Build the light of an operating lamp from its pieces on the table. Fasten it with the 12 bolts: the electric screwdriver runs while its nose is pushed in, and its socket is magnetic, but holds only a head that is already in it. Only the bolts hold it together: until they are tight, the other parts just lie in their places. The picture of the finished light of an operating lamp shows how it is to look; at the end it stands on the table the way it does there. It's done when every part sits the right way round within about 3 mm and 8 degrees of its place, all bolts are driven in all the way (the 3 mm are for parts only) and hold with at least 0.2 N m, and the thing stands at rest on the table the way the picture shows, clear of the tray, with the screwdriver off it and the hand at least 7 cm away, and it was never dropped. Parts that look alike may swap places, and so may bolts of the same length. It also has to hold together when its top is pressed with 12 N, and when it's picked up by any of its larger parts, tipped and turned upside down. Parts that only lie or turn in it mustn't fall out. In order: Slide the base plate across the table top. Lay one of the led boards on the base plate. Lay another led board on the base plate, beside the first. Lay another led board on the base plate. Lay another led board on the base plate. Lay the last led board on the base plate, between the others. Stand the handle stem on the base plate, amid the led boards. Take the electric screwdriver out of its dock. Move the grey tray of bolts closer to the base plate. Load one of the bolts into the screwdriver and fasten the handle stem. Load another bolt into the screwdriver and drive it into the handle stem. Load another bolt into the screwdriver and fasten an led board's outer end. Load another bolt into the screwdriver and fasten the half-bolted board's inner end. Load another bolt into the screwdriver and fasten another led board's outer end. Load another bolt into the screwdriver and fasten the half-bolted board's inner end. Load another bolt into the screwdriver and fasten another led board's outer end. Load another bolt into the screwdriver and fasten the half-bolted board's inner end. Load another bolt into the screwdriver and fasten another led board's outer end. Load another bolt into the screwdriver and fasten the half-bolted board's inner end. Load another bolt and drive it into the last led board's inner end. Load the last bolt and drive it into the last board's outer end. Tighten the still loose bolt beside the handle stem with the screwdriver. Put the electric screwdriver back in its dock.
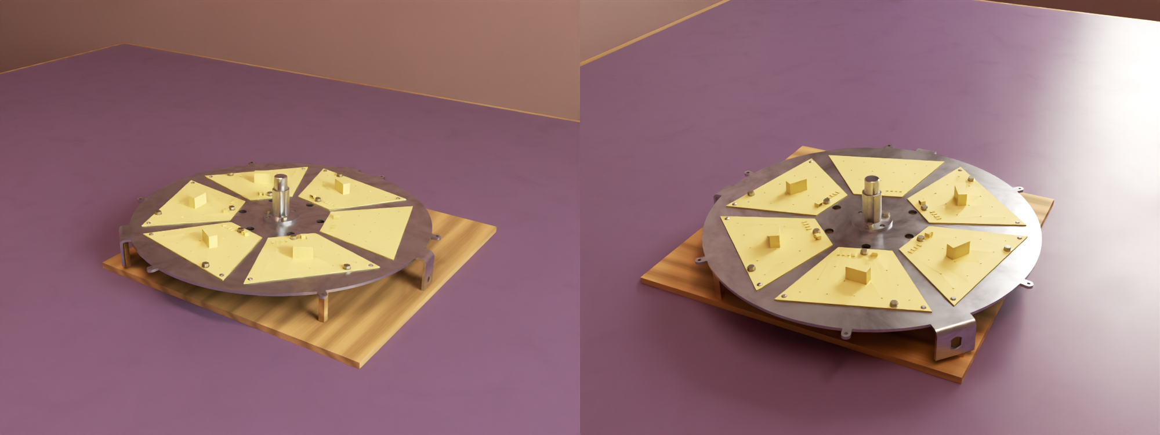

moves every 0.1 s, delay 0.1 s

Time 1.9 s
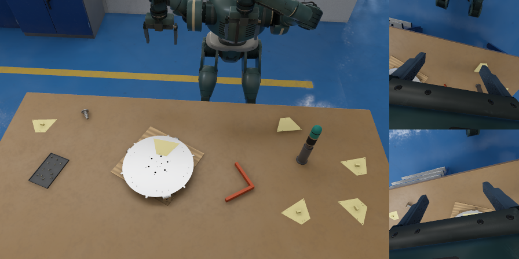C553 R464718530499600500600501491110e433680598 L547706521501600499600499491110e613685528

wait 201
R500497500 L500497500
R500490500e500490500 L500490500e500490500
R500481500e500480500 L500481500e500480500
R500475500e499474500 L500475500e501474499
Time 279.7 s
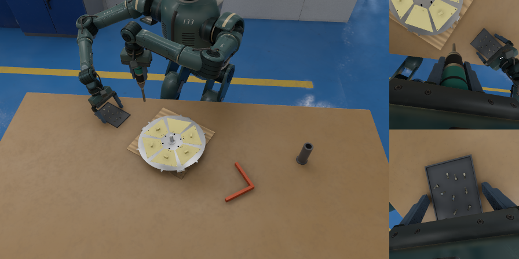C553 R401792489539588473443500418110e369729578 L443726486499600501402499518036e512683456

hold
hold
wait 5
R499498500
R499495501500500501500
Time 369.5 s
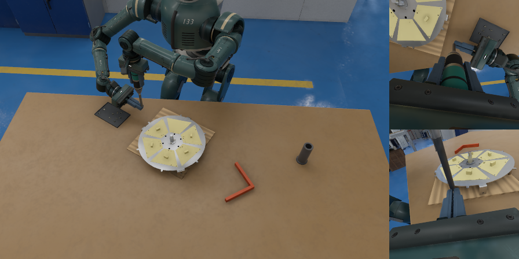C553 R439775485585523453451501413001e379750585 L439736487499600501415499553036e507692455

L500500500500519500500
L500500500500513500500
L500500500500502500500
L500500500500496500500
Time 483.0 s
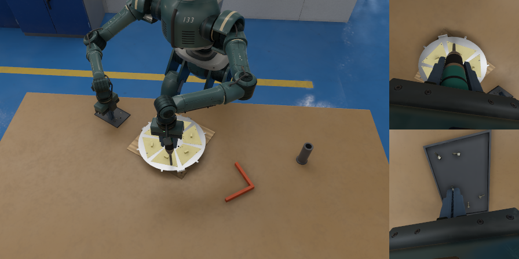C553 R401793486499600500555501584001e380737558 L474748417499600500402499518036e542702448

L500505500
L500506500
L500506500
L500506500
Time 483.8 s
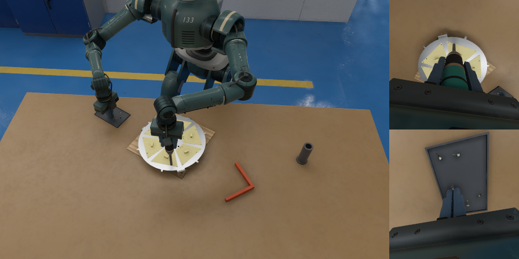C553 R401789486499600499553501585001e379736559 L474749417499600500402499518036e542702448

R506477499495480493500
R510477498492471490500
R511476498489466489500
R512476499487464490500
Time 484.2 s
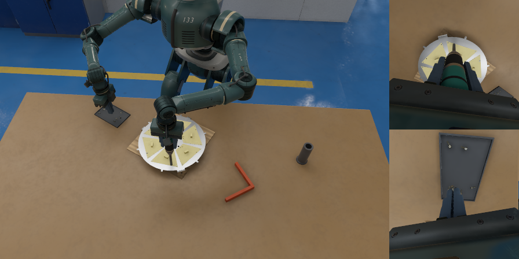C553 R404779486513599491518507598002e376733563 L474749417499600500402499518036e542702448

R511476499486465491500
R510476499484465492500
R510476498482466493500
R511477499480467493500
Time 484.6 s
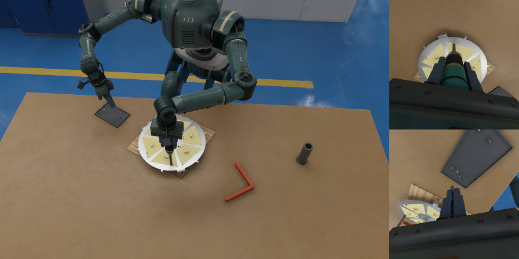C553 R408769486532593480470530590002e373732568 L474749417499600500402499518036e542702448

R514480499479467494500
R517484500477468496500
R521490500475470497500
R525495502474471497500
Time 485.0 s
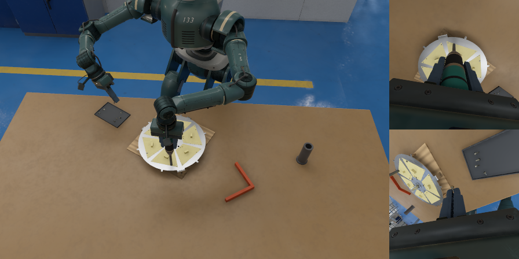C553 R415762486549581469437558553002e373734573 L474749417499600500402499518036e542702448

R526497502473472498500
R525497501472473499500
R524498500470474499500
R523502500468476500500
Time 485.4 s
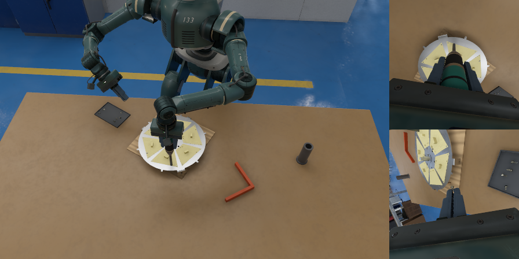C553 R426761486565566462428569497002e375741578 L474749417499600500402499518036e542702448

R519509500467478501500
R515515500467479501500
R513518500466481502500
R513519501464483502500
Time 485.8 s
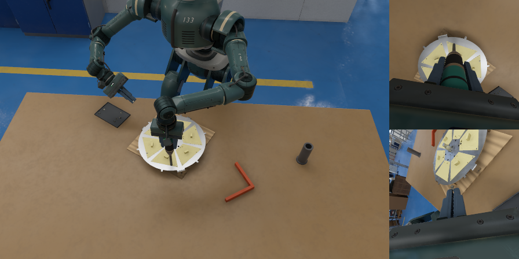C553 R433766485577547456436553445002e381751583 L474749417499600501402499518036e542702448

R512518501463485503500
R512518501463487503500
R509516501469490503500
R507512500476493503500
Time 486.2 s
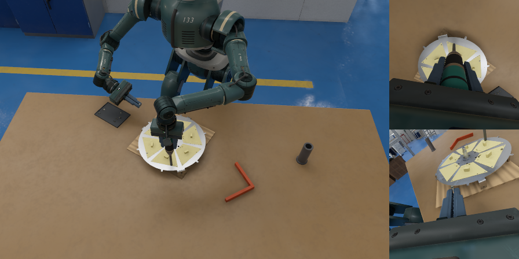C553 R438773485584527452448514416002e391762588 L474749417499600500402499518036e542702448

R504507500486496502500
hold
hold
R500500500500500501500
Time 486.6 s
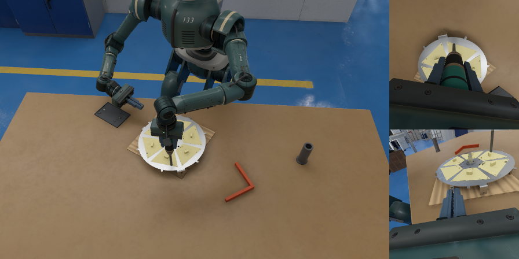C553 R439775485585522452451502413002e393764588 L474749417499600500402499518036e542702448

hold
hold
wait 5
L501497500
L501476500
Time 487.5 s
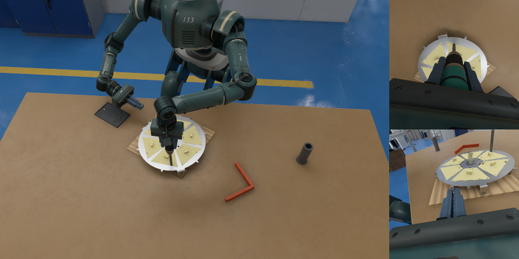C553 R439775485585523452451502413002e393764588 L474749417499600501402499518036e542702448

L501461501
L500466501
L499486502
L497496506
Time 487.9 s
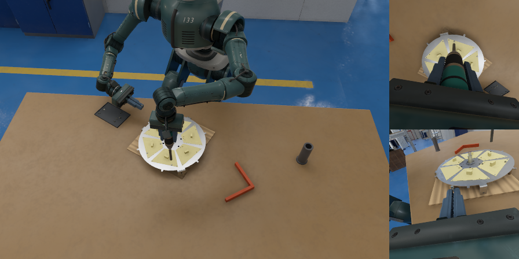C553 R439775486585523452451502413002e393764588 L474737417500600501402499518036e541697448

L492495516
L486493529
R500500500 L482494538
L480494544
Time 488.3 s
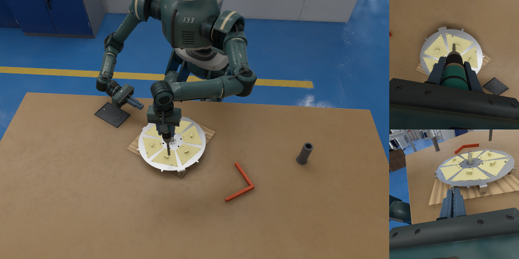C553 R439775485585523452451502413002e393764588 L470736426499600501402499518036e540696448

L479494546
L479495546
L480496546
L481495545
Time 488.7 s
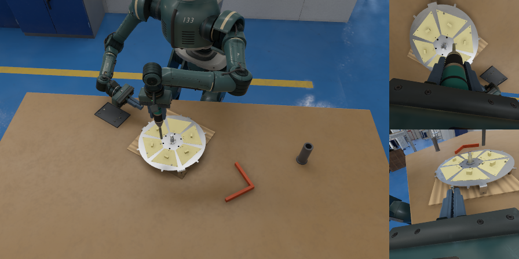C553 R439775485585523452451502413002e393764588 L461734445500600501402499518036e534696448

L481493545
L480493545
L479494546
L478495546e470491507
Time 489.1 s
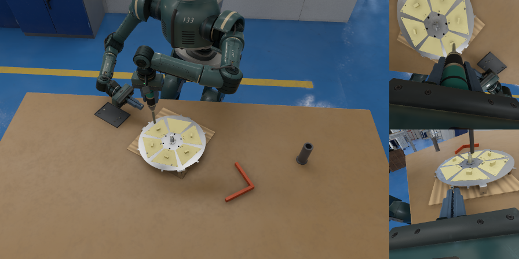C553 R439775485585523452451502413002e393764588 L453732465500600501402499518036e523694450

L478496544
L480498539
L485501530
L492504517
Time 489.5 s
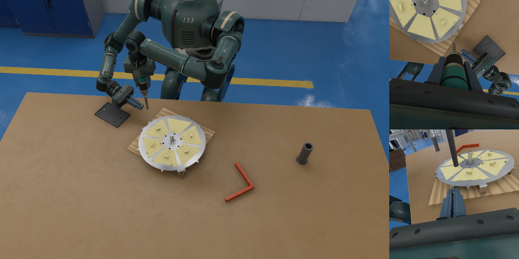C553 R439775485585523452451502413002e393764588 L444731482500600501402499518036e512691453

L497504507
hold
L500500501
hold
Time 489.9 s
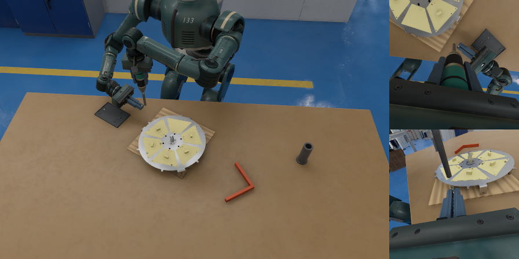C553 R439775485585523452451502413002e393764588 L443733486499600501402499518036e510692454

hold
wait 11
L498499501
L492501503
L489503505
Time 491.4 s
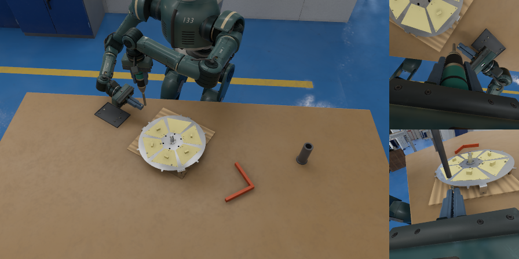C553 R439775485585523452451502413002e393764588 L442733486499600501402499518036e509692454

L490504505
L494502503
hold
R500499500
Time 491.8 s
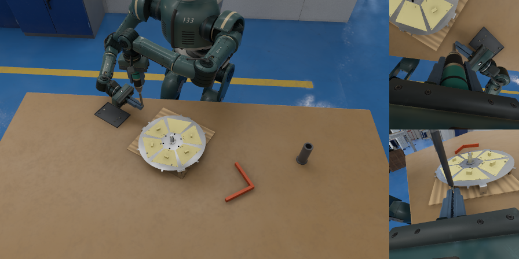C553 R439775485585523452451502413002e393764588 L438734487499600501402499518036e506692455

hold
hold
L500499500
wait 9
L500500500500499500500
L500500500500493500500
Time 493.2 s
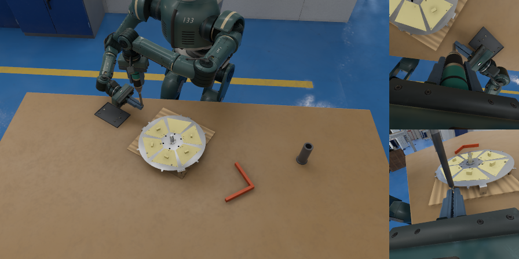C553 R439775485585523452451502413002e393764588 L438735487499600501402499518036e506692455

L501501500500485500500
L501500501500481500500
L500500502500480500500
L499500501500481500500
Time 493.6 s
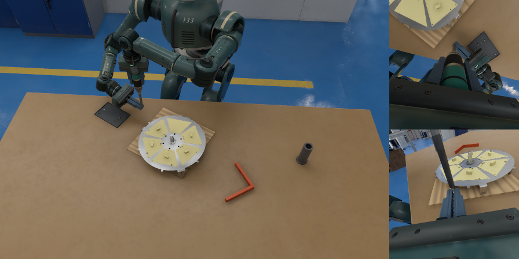C553 R439775485585523453451502413002e393764588 L438735487499600501400499496036e507692455

L498500500501481500500
L499499499501480500500
L501500499500480500500
L502500500500481500500
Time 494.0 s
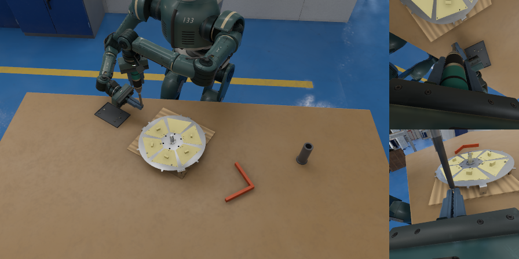C553 R439775485585523452451502413001e393764588 L437735487499600500405499468036e506691455

L502500500500482500500
L500500501500493500500
L499500501500509500500
L499500501500518500500
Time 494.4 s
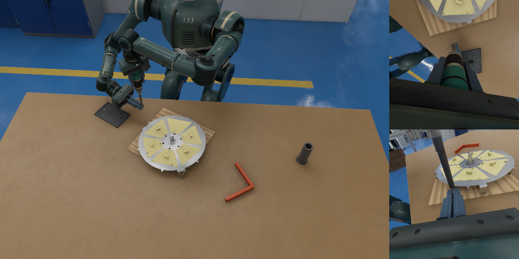C553 R439775485585523452451502413002e393764588 L438736487499600500412499453036e507691455

L500499500500520500500
L500500500500520500500
L500500500500520500500
L500500500500520500500
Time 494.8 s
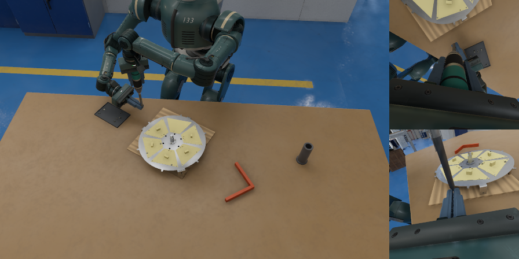C553 R439775485585523452451502413002e393764588 L438736487499600500402499480036e506692455

L500499500500520500500
L500500500500519500500
L500500500500519500500
L500499500500520500500
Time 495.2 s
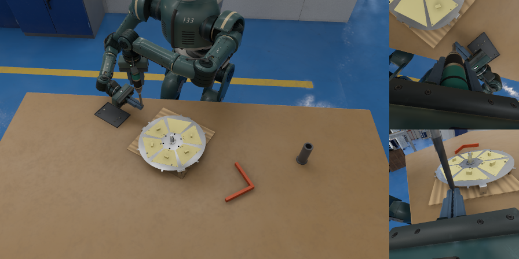C553 R439775485585523452451502413001e393764588 L438736487499600501400499509036e506692455

L500499500500520500500
L500500500500519500500
L500500500500519500500
L500500500500520500500
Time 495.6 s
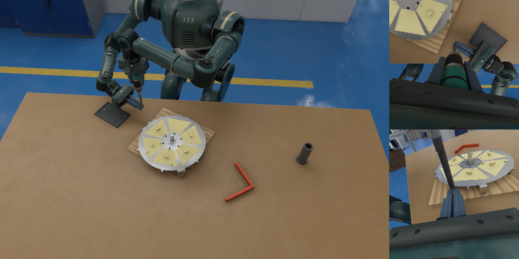C553 R439775485585523452451502413001e393764588 L438736487499600501407499538036e506693455

L500500500500520500500
L500500500500519500500
L500499500500518500500
hold
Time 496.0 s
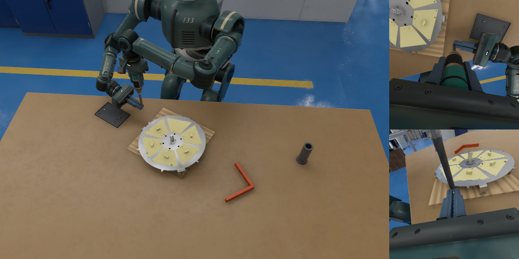C553 R439775485585523452451502413002e393764588 L439736487500600501422499563036e506694455

L500500501500500500500
L500500500500496500500
hold
hold
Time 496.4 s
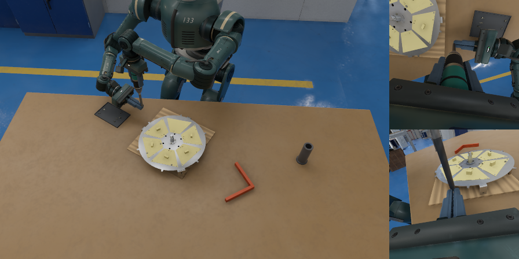C553 R439775485585523452451502413001e393764588 L439736487500600501424499565036e506694455

hold
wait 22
R500500500500500499514
R500500500500500499507
hold
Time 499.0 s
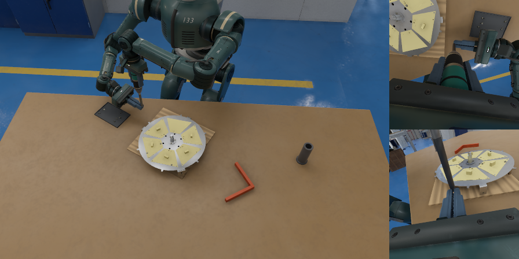C553 R439775485585523452451502413007e393764588 L439736487500600501424499565036e506694455

hold
hold
R499500501 L500497500
R497499502500500501504 L500496500
R493499504503501501500 L503494496500499500500
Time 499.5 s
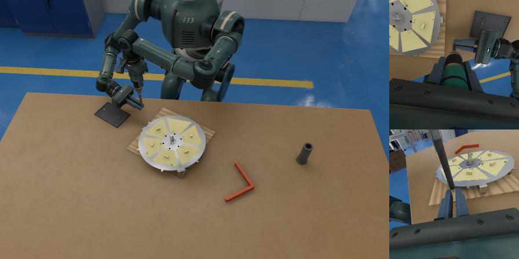C553 R438775485585522452451502413008e393764588 L439736487500600501424499565036e506694455

R490500505507502502500 L507493491500497500500
R489503505515503504500 L514495480500494500500
R488505505523506506500 L520500469500491500500
R488507504527509508500 L525504462500489500500
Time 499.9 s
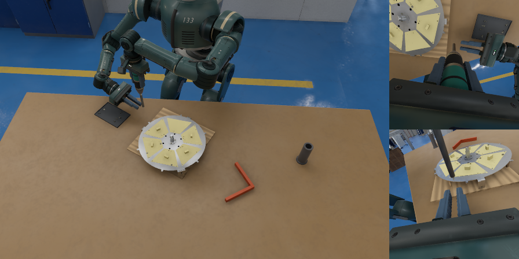C553 R434776488582534454447514416012e387758589 L443734481500600501420499560036e513694452

R488508505529511509500 L527505460500488499500
R487507505529513509500 L527504458500488499500
R486507505528515509500 L527503457500488500500
R486507506527517510500e491486488 L528503458500488500500
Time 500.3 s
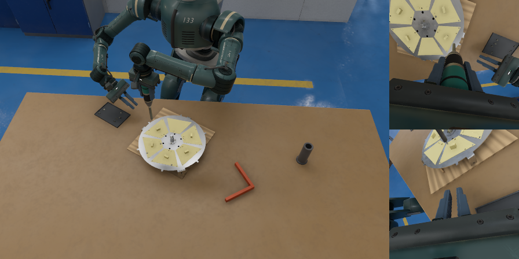C553 R428779490568561460431537438012e380749586 L454736464500600501411499545036e528696449

R486507507526518511500 L528503458499488500500
R486507506524519512500 L526503458499488500500
R486506505523520513500 L524503459500488500500
R486506505522522514500 L520507464500489500500
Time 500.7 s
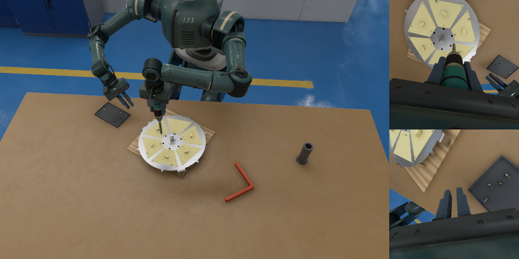C553 R422782493547584472412541475012e377744579 L465738445499600501404499528036e540698448

R485505506520522514500 L516512472500492500500
R485505507518523515500 L510514483500495500500
R486505506516524516500 L504511493
R487506506514523516500 L500505498
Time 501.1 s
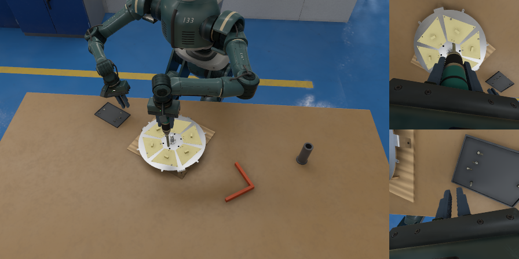C553 R416784496520597486404522516012e377741570 L471744435499600501402499518036e544701448

R488508506511520514500 L500501500
R491509505507514510500
R495509503504507506500 L500499501
R498506502502503503500
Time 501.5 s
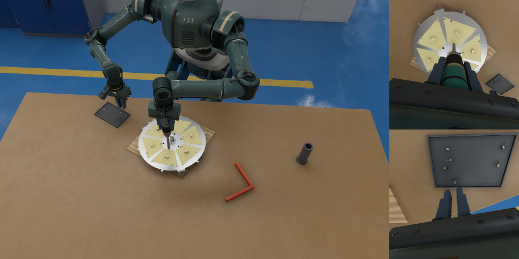C553 R411787499501600498409502541012e379741566 L471745435499600501402499518036e544701448

hold
hold
hold
hold
hold
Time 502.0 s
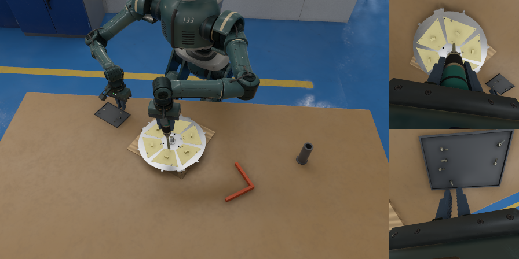C553 R411788499499600499410500543012e379742566 L471745435499600501402499518036e544701448

R500500500
hold
hold
hold
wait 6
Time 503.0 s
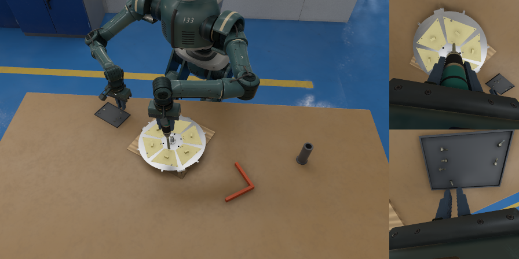C553 R411788499499600499410500543012e379742565 L471745435499600501402499518036e544701448

hold
hold
hold
hold
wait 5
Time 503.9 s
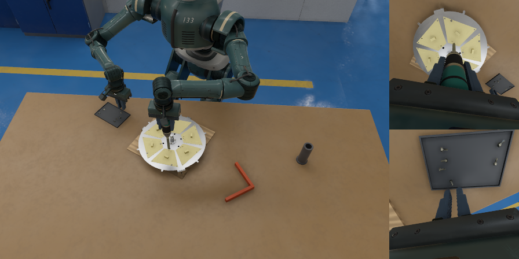C553 R411788499499600499410500543012e379742565 L471745435499600501402499518036e544701448

hold
hold
hold
hold
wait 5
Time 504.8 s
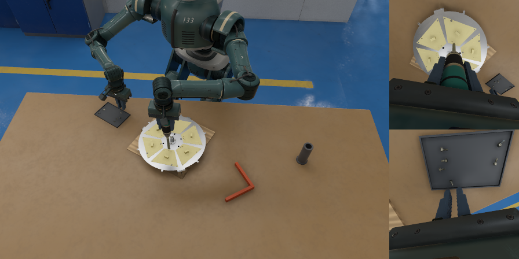C553 R411788499499600499410500543012e379742566 L471745435499600501402499518036e544701448

hold
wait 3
R500501499
R499502497500499500500
R499502495500498500500
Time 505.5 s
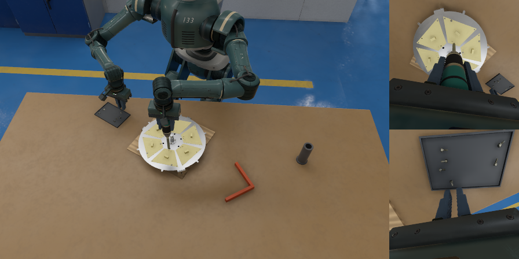C553 R411789498499600499409500542012e379742565 L471745435499600501402499518036e544701448

R499502495500498500500
R498502495500498500500
R498502495
R499502495500498500500
